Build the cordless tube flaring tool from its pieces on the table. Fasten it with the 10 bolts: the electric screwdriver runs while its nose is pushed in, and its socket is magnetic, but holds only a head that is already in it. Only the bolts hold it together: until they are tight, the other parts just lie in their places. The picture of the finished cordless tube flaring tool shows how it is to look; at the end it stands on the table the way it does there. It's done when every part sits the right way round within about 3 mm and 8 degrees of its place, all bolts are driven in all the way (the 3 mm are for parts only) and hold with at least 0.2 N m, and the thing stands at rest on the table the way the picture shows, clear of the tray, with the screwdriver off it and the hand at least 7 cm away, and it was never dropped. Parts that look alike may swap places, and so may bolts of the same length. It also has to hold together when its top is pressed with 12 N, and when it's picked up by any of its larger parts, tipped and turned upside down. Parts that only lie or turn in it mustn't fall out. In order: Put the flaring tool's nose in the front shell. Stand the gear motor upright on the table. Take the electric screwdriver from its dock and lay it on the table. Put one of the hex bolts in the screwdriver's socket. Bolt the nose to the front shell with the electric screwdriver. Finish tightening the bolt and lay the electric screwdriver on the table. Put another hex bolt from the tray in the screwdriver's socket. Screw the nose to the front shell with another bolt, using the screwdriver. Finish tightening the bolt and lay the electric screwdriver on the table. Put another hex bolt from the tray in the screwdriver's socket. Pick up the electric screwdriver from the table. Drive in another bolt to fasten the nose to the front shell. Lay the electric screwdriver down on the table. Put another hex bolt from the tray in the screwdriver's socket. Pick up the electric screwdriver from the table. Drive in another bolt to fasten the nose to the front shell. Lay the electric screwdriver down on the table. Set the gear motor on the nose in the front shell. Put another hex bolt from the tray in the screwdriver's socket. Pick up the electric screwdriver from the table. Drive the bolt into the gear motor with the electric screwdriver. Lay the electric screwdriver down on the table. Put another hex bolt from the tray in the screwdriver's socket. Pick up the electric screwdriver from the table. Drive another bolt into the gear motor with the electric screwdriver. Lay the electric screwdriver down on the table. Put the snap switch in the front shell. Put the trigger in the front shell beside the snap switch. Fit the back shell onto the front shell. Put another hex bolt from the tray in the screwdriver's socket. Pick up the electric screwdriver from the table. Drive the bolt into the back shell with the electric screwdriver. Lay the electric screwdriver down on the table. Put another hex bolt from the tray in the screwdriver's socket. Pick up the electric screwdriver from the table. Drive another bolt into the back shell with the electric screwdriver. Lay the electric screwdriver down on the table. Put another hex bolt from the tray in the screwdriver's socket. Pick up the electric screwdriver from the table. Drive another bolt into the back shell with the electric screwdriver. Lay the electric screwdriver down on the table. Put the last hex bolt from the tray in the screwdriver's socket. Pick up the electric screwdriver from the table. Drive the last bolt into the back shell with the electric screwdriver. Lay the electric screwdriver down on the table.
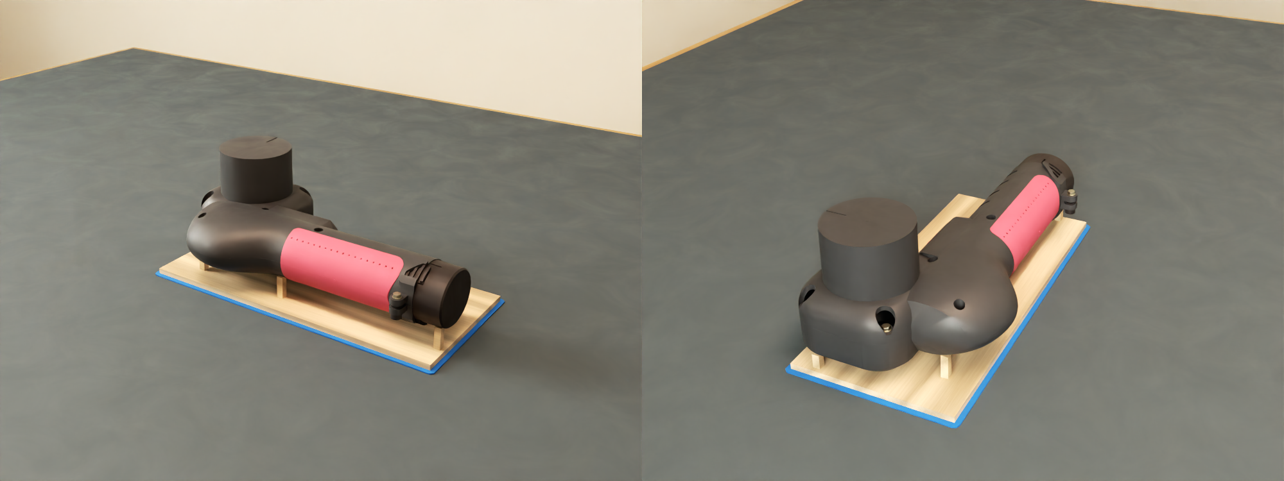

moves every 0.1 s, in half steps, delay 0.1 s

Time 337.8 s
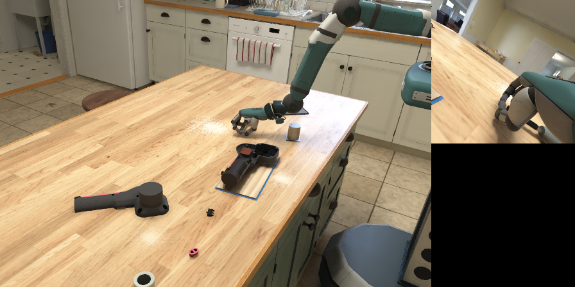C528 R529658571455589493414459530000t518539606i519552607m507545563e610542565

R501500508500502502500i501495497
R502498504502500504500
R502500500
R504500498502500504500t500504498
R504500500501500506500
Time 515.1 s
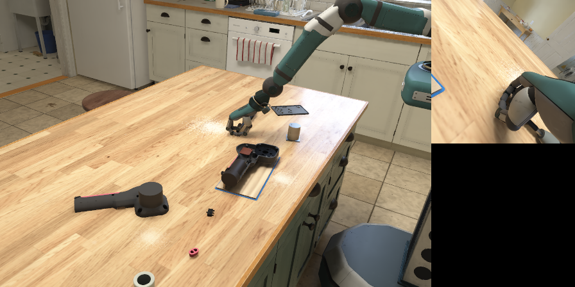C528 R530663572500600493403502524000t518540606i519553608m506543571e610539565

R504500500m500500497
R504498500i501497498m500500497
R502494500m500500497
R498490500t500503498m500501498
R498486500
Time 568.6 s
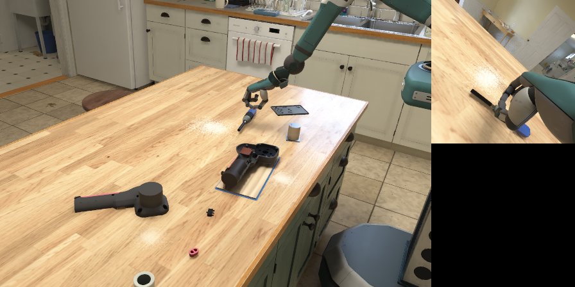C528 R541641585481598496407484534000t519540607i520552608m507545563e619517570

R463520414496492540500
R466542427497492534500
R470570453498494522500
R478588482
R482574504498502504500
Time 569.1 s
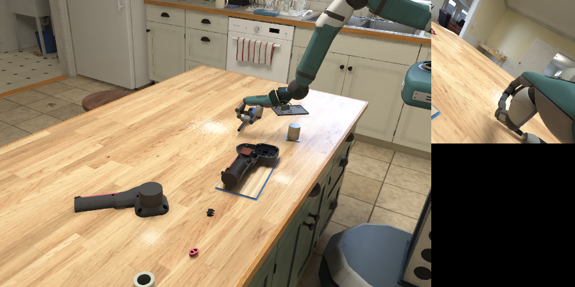C528 R531650569456590493413460529000t518540606i520552608m507545563e611535564

R480544516
R488518517500502500500
R499506514500502500500
hold
hold
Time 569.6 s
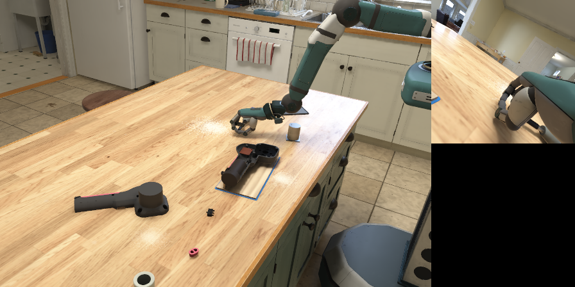C528 R529659572455589493414459531000t518540606i520552608m507545563e610542565

hold
hold
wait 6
Ri501495496
hold
hold
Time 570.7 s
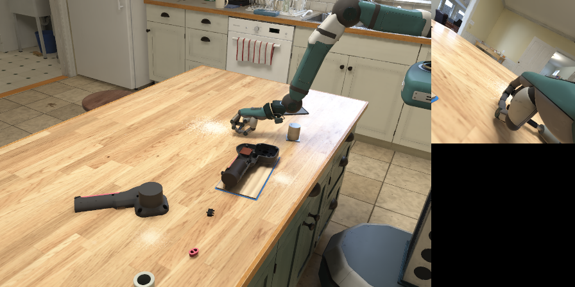C528 R529659572455589493414459531000t518540606i520552608m507545563e610542565

hold
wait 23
Rt501503498
hold
hold
hold
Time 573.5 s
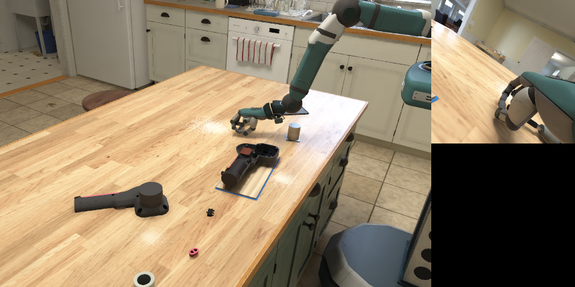C528 R529659572455589493414459531000t519540606i520552608m507545563e610542565

hold
hold
hold
hold
hold
hold
Rt501504499
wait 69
R500500500502498500500
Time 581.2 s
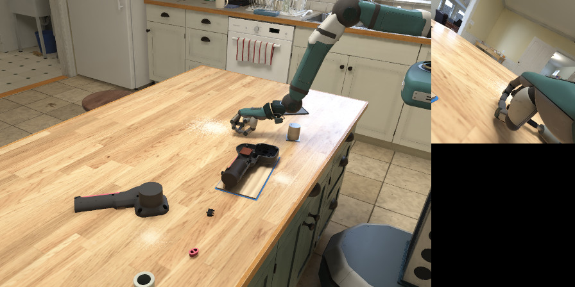C528 R529659572455589493414459531000t519540606i520552608m507545563e610542565

R502500500506496499500
R502500500508496499500
R502498500508494499500
R500498500508496499500
R500498500
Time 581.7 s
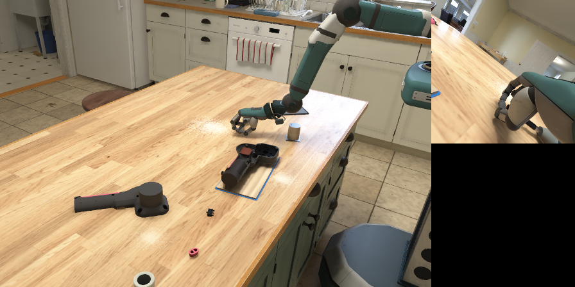C528 R529659572456590498413458525000t519540606i520552608m507545563e610542565

hold
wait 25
Ri500495497
hold
hold
hold
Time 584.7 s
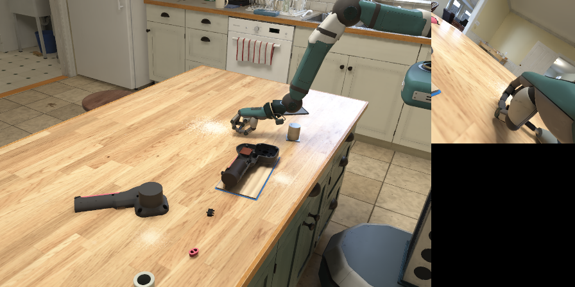C528 R529658572456590498412458524000t519540607i519552608m507545563e610541565

hold
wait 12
Rt500504498
hold
hold
hold
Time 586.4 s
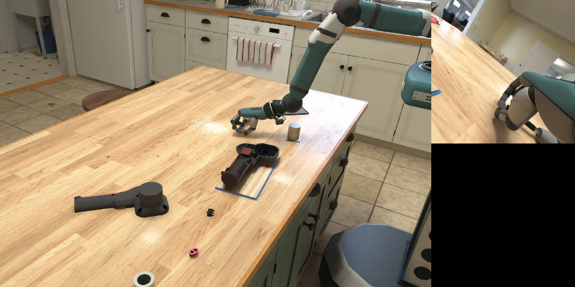C528 R529658572456590498412458524000t519540607i519552608m507545563e610541565

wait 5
R500500502
R501500506
R503500508
R503500506502500502500
R502500502502500504500
R502500502502500504500
R502500502502500504500
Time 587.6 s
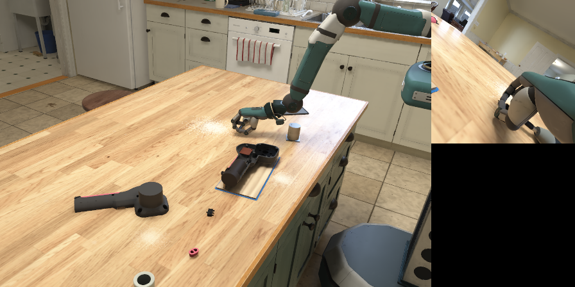C528 R529658573455589499413457524000t519540607i519552608m507545563e610542565

R502502502501500506500
hold
R500502502502500504500
R500500502502500504500
R500498502501500506500t499504498
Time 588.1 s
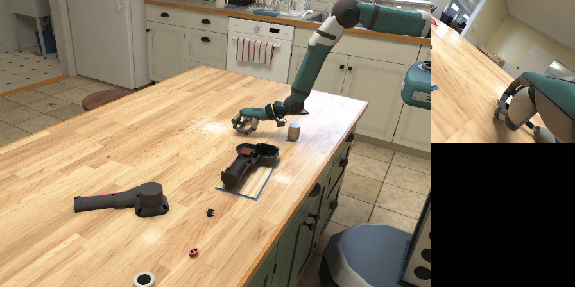C528 R529659574451587500415453523000t519540607i519552608m507545563e610544566

R500498500500500502500
R500498500497500492500
R502498500496502482500
R502500502494502477500
R500500502494502477500
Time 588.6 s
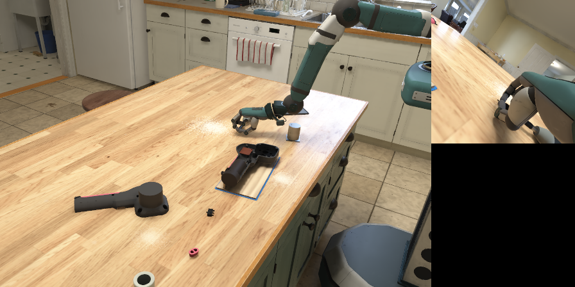C528 R529658574455589499413457524000t519540607i519552608m507545563e610542566

R498500502494502477500
R496500502496502478500
R496500504496502478500
R496498502494502477500
R500498502494502477500
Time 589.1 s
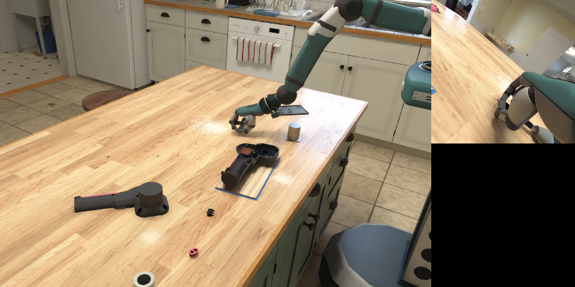C528 R529659574476597495406478528000t519540607i519552608m507545563e611537566

R500498502496502478500
R500498502496502478500
R498498502494502477500
R498498502494502477500
R498500502496502478500
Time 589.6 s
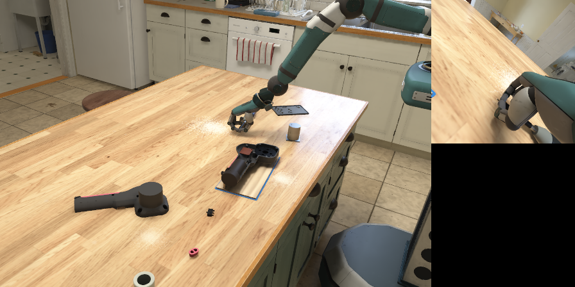C528 R530659574493599491405496530000t519540607i519552608m507545563e611536566

R498500502496502478500
R498500502496502478500
R500498504496504478500
R500498504496502480500
R500500502496502478500
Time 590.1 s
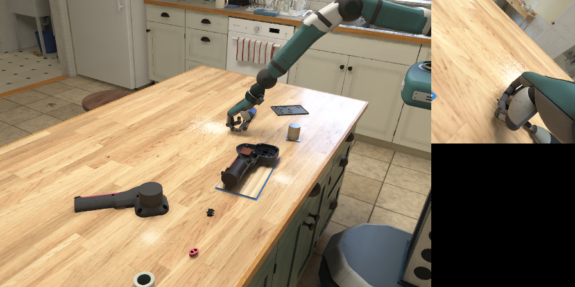C528 R530659574513598486407517531000t519540607i519552608m507545563e611538566

R500500500496500478500
R498502500496502478500
R498502502496502478500t498504498
R498502502496502478500
R500500502498500482500i501494496
